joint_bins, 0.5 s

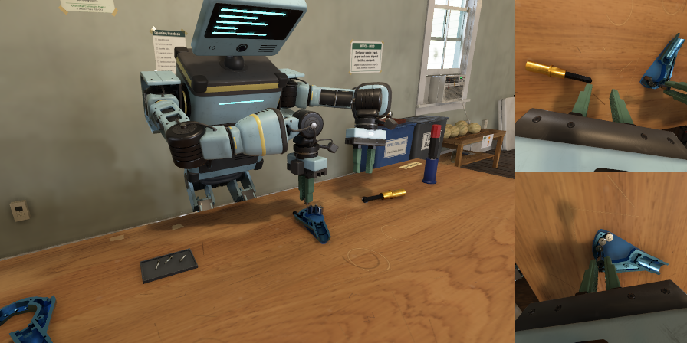R joints 104 6 -79 85 73 -97 -19, 492 36 823, 0 1 -100, 99 11 0, 13. L joints 107 57 -76 113 -96 81 44, 507 239 872, 15 -20 -97, -21 -96 16, 33. Torso joints 358. Base. Camera 1115 -438 1143, -85 44 -29, 47 88 -5

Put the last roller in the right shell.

128 128 128 128 128 128 128 0 129 124 125 113 121 149 239 77 127 128 128 128
